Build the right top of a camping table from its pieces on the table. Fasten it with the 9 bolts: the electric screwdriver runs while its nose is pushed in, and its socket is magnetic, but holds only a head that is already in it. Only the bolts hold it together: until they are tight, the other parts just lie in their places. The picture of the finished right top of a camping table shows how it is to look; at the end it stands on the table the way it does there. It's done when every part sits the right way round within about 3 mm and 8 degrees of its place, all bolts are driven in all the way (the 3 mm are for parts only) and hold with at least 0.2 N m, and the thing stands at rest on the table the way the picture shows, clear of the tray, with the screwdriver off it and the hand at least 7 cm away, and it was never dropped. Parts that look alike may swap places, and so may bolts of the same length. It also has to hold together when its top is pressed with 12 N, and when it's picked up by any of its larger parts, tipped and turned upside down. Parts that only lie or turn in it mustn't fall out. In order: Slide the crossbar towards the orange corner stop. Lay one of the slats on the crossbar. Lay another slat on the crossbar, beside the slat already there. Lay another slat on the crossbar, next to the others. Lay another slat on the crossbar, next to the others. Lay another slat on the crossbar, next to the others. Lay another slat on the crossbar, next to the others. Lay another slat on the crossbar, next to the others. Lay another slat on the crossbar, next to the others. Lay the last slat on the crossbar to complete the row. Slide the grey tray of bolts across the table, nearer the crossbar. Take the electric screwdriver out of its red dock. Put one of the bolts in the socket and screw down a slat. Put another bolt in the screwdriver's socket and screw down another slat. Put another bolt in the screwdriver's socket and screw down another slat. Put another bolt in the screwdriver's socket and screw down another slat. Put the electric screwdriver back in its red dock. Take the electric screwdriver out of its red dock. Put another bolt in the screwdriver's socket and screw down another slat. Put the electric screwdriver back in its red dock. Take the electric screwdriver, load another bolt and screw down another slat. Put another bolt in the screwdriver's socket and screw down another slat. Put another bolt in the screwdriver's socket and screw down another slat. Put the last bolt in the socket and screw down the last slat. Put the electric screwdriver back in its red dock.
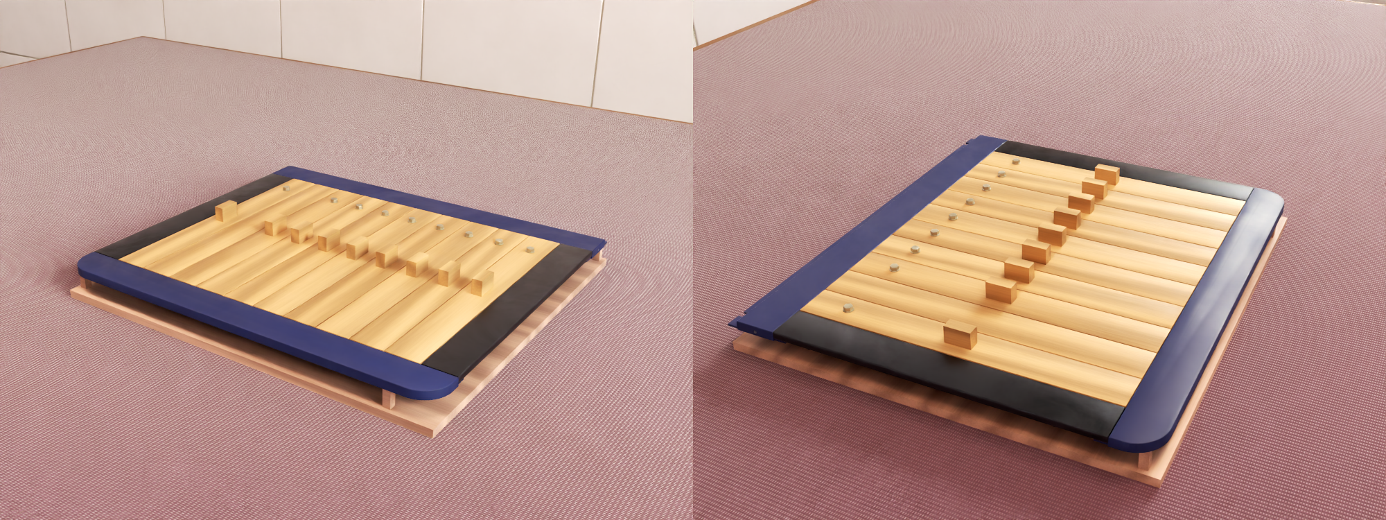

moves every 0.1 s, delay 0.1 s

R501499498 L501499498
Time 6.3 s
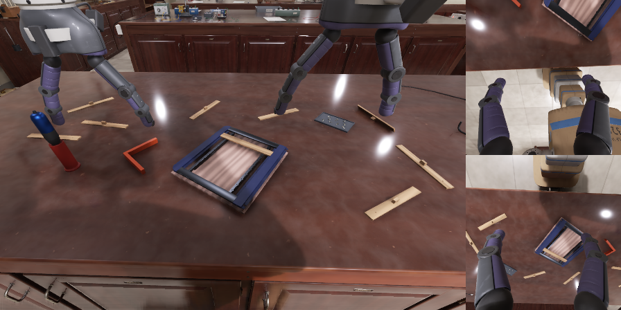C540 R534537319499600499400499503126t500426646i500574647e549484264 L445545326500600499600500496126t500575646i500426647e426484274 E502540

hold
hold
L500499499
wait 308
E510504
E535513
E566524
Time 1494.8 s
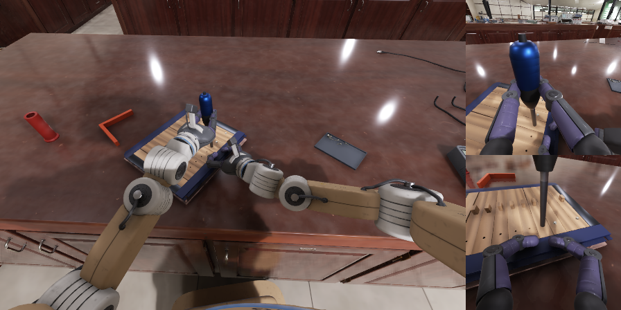C550 R488632361447539575581500558014t500485630i500515631e579594292 L486600368537519591593493464014t500491650i500461657e437607257 E492550

Lt503451459i497566482
Lt503451458i497566482
Lt503451459i497566482
L500503498t503451458i497566482
L500501498t503451459i497566482
L499499498t503451458i497566482
L499496499t503451459i497566482
R500498499 L499493499t503451458i497566482
R500497499 L500491498t503451459i497566482
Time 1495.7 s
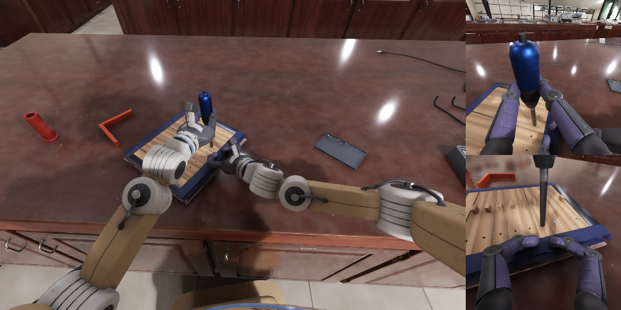C550 R488632361447539575581500558014t500485630i500515631e579594292 L485599368537520591593493464014t500491650i500461657e436607257 E492550

R499495499e500496504 L500489498t503451458i497566482
R499494498 L500491498t503451459i497566482
L500494499t503451458i497566482
Lt503451459i497566482
Lt503451458i497566482
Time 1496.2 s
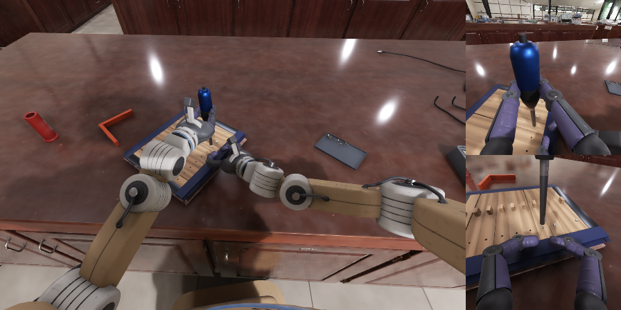C550 R488630361447539575581500558014t500485630i500515631e579593293 L486596368537520591593493464014t500491650i500461657e437606258 E492550

Lt503451459i496566482
Lt503451458i496566482
Lt503451459i496566482
Lt503451458i496566482
Lt503451459i496566482
Lt503451458i496566482
R500498499 Lt503451459i496566482
Lt503451458i496566482
Lt503451459i496566482
Lt503451458i496566482
Lt503451459i496566482
Lt503451458i496566482
Lt503451459i496566482
Lt503451458i496566482
Lt503451459i496566482
Lt503451458i496566482
Lt503451459i496566482
Lt503451458i496566482
Lt503451459i496566482
Lt503451458i496566482
Lt503451459i496566482
Lt503451458i496566482
Lt503451459i496566482
Lt503451458i496566482
Lt503451459i496566482
Lt503451458i496566482
Lt503451459i496566482
Lt503451458i496566482
Lt503451459i496565482
Lt503451458i496565482
Lt503451459i496565482
Lt503451458i496565482
Lt503451459i496565482
Lt503451458i496565482
Lt503451459i496565483
Lt503451458i496564483
Lt503451459i496565483
Lt503451458i496565483
Lt503451459i496565483
Lt503451458i496565483
Lt503451459i496565482
Lt503451458i496565482
Lt503451459i496565482
Lt503451458i496564483
Lt503451459i496564483
Lt503451458i496564483
Lt503451459i496564483
Lt503451458i496564483
Lt503451459i496564483
Lt503451458i496564483
Lt503451459i496564483
Lt503451458i496564483
Lt503451459i496564483
Lt503451458i496564484
Lt503451459i496564484
R500497498 L500496499t503451458i496564484
R500494498 L500494499t503451459i496565483
R503489497501500499500 L500490499t503451458i496565483
R505485497 L499486498t503451459i496566483
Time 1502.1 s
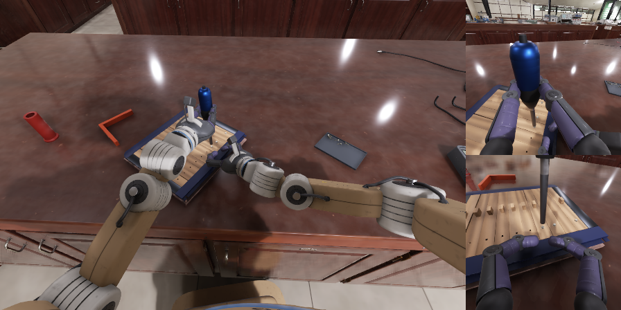C550 R488629361447539575581500558014t500485630i500515631e580593293 L486595368537520591593493464015t500491650i500460657e437606258 E492550

R510481502502502498500i500499500 L497481498500501500500t503451458i496565483
R514478508503504496500 L495478499500502501500t503451459i496565483
R518478516505505494500 L490475501501504501500t503451458i496565483
R520480523506506492500e503487510 L486475501501505501500t503451459i496565483
R524481530507508490500 L482474501501506500500t503451458i496565482
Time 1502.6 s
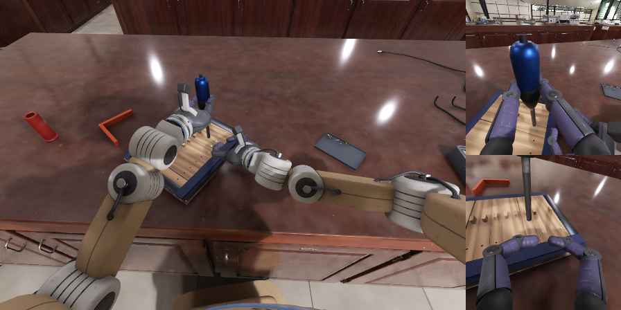C550 R494621364452539579584493554013t500485630i500514631e584590295 L484586368539520590592493461014t500491650i500460657e436605261 E492550

R528481534507509489500 L480477500501507501500t503451459i496565482
R531481535506510489500e500485512 L481481500501507501500t503451458i496565482e482490516
R533482534505510488500 L485484499500506501500t503451459i496565482
R534483533504510488500 L489488499500504501500t503451458i496564482
R535483531503510488500 L494491499500503500500t503451459i496564483
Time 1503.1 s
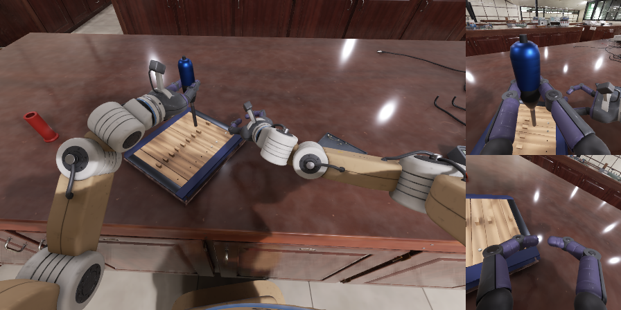C550 R509612382473537589587471539013t500485630i500514631e585582300 L475576369549519585587495451013t500491650i500461657e429601267 E492550

R539483529502511487500e499486509 L496494499t503451458i496564483
R541483527501511487500 Lt503451459i496564483
R541485523499511487500 Lt503451458i496564483
R541487521498511488500 L500498499t503451459i496564483
R543488518496510488500e499490506 Lt503451458i496564483
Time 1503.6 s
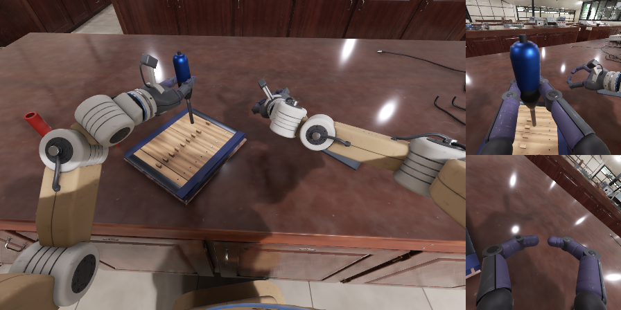C550 R530604397499538592584450522013t500485630i500514631e586576304 L473574369551519584586495449013t500491650i500461657e427599269 E492550

R546489516494510488500 Lt503451459i496564483
R548491512492510488500 Lt503451458i496564483
R549493508489511489500 Lt503451459i496564483
R549497503486510490500 Lt503451458i496564483
R548500499484508490500 Lt503451459i496564483
